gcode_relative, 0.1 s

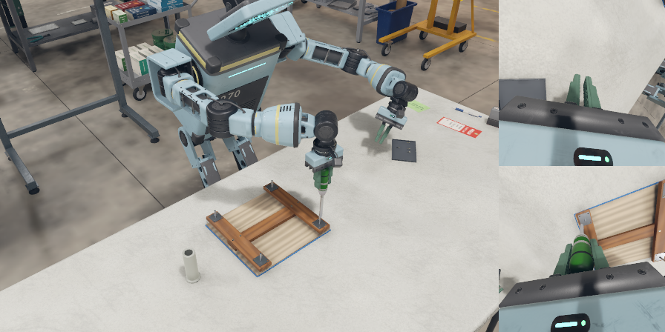R 633 -77 199, 1 0 -100, -12 -99 0, 31. L 504 373 94, -6 -48 -88, -85 -43 30, 8. Base. Camera 1406 -919 1122, -65 47 -60, 61 79 -4

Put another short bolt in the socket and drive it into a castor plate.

T1 G91 G1 X0.0 Y0.0 Z0.0 A0.0 B0.0 C0.0 S0.0
T2 G91 G1 X0.7 Y20.8 Z-3.2 A3.1 B-4.0 C-9.3 S9.3
